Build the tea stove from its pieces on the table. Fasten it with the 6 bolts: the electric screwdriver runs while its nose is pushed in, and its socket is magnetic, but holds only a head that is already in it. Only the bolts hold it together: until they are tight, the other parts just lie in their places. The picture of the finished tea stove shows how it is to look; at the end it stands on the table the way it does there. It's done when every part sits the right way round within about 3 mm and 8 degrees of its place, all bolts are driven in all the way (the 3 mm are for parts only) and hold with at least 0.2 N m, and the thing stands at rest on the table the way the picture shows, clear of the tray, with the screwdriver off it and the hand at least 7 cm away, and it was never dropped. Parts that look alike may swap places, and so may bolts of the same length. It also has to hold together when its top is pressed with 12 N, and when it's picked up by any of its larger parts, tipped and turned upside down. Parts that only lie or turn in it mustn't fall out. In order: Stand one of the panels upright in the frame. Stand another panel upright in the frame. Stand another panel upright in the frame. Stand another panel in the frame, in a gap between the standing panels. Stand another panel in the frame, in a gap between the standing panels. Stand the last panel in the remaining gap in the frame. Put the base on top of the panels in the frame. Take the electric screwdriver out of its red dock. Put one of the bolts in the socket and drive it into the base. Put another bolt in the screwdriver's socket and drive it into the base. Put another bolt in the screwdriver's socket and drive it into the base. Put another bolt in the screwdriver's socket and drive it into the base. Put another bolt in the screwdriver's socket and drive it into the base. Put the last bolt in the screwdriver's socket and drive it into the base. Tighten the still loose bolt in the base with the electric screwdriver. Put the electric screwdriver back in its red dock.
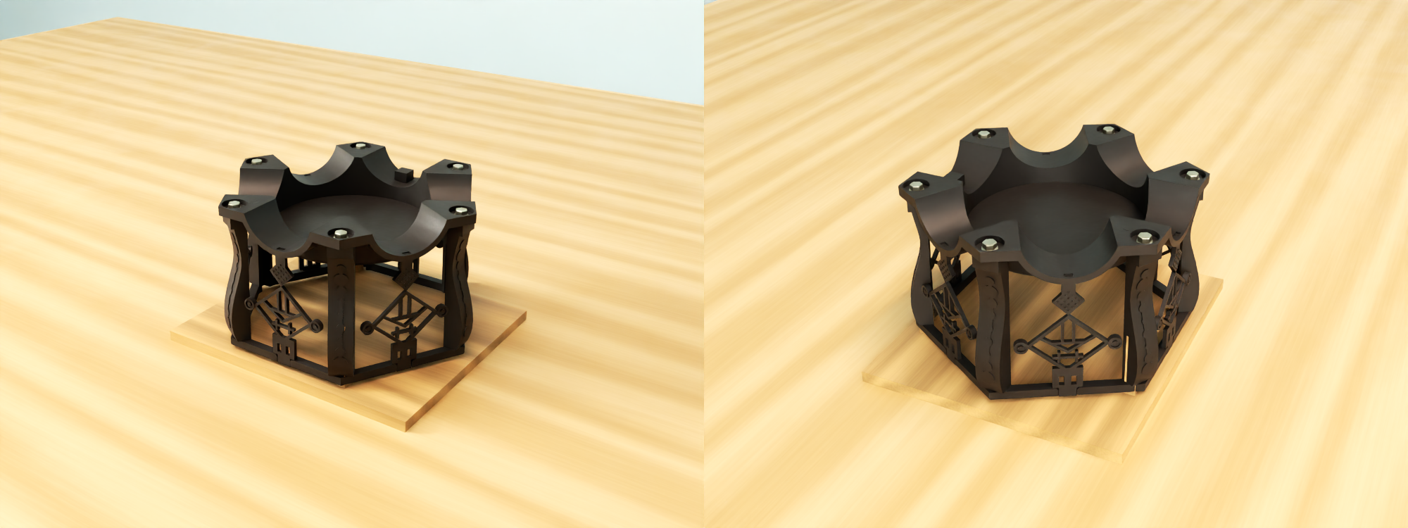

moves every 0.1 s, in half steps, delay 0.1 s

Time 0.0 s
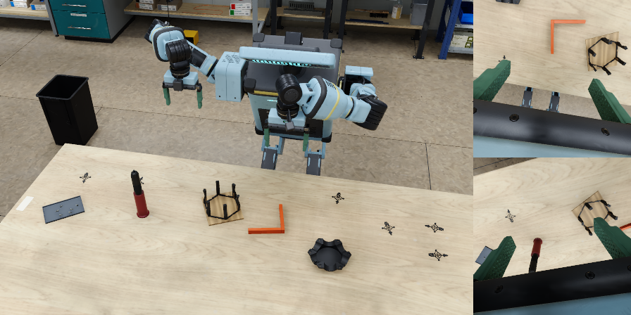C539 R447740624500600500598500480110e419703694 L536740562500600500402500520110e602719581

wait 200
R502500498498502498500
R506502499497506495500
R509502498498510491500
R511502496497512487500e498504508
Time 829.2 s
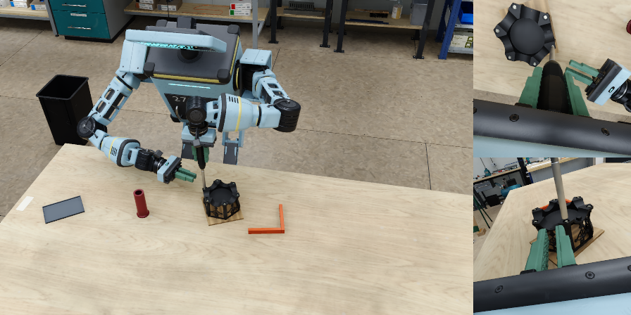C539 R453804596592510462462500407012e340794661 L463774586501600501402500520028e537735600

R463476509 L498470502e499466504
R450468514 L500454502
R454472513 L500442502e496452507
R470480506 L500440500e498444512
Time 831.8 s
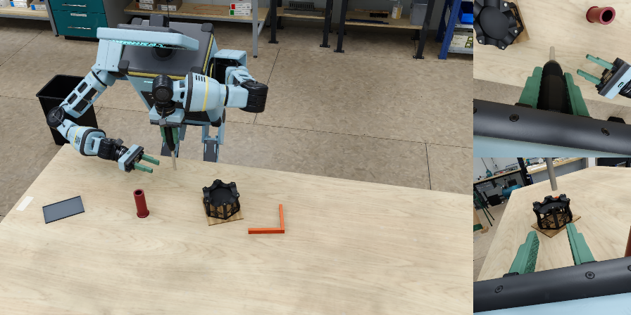C539 R416797605592510462462500408040e305790674 L437757592501600501402500521028e510721608

hold
hold
hold
hold
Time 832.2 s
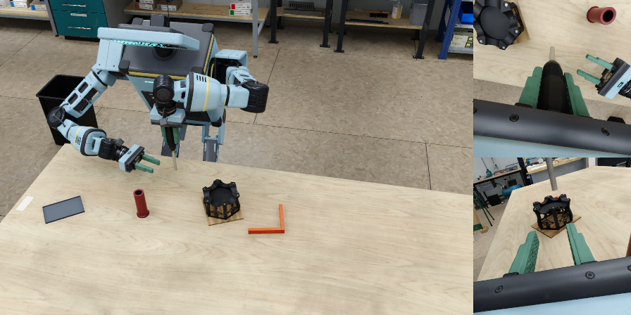C539 R416797605592510462462500408040e305790674 L437757592500600501402500521028e510721608

hold
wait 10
L495500497500496500500
L484500491500488500500
L465502481500474500500
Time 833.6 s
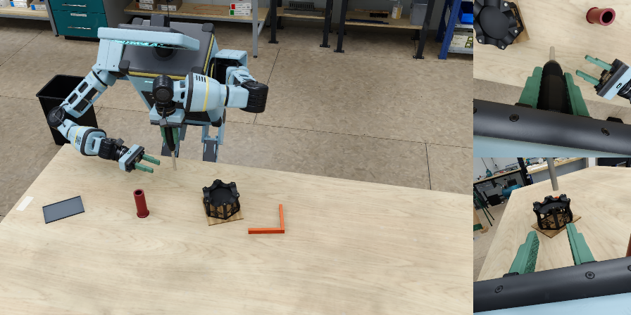C539 R416797605592510462462500408040e305790674 L437757591500600501402500518028e509721608

L446502473500460500500
L434504464500450500500
L424506460498444500500
L419504459498442500500
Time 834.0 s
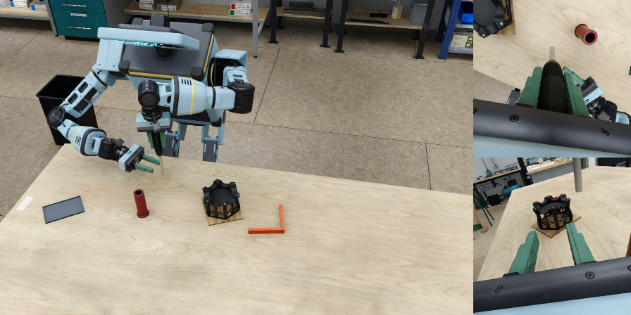C539 R416797605592510462462500408040e305790674 L424758585501600502401501486028e498720606

L417502458498440502500
L426504462498446502500
L441508471498458502500
L461510482498472502500
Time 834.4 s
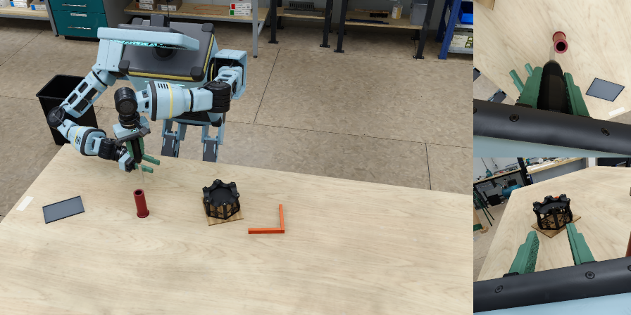C539 R416797605592510462462500408040e305790674 L407759576500600501415501447028e478719606

L482510490500484500500
L495506495
hold
hold
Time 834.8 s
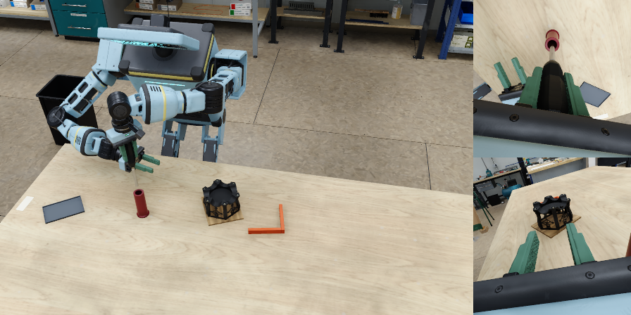C539 R416797605592510462462500408040e305790674 L403761574500600501421501438028e472720606

hold
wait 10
L500502502
L500506502
L500518500
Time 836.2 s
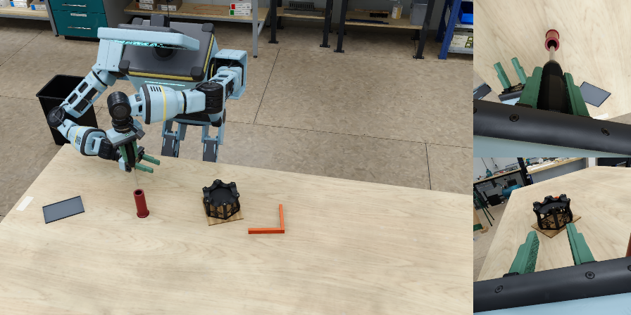C539 R416797605592510462462500408040e305790674 L403762575500600501421501439028e472720606

L502532502
L502546502
L500554498e507520493
L500560498
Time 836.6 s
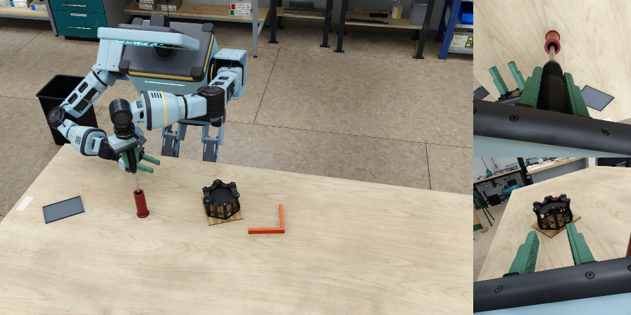C539 R416797605592510462462500408040e305790674 L403770575500600501421501439028e473724605

L500562500
L502564500
L500558498
L502552500
